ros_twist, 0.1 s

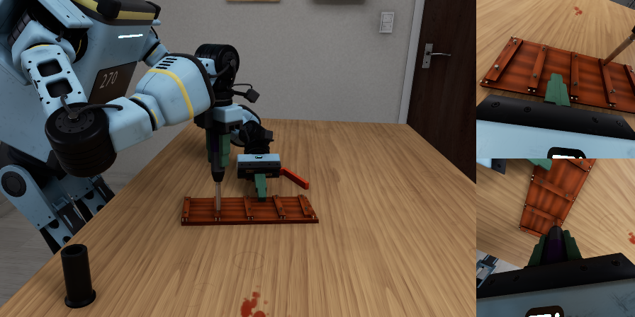R 439 -259 147, 1 0 -100, 75 -67 1, 30. L 532 -165 23, 17 -85 -50, -98 -19 -1, 0. Base. Camera 581 -1079 431, -11 94 -32, 99 12 1

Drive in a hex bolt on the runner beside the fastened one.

right_twist: {linear: {x: -0.001, y: -0.001, z: -0.010}, angular: {x: 0.00, y: 0.00, z: 0.00}}
right_gripper: {position: 0.000}
left_twist: {linear: {x: 0.000, y: 0.000, z: 0.000}, angular: {x: 0.00, y: 0.00, z: 0.00}}
left_gripper: {position: 0.000}
cmd_vel: {linear: {x: 0.000, y: 0.000}, angular: {z: 0.00}}
